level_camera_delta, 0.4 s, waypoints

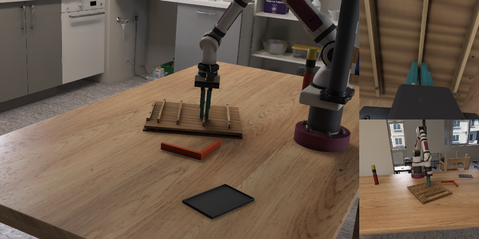R 116 531 1613, 0 100 0, 100 0 -6, 5. Camera 567, 2 32 95, 100 -6 0

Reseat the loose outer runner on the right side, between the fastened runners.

R500500502500500500495
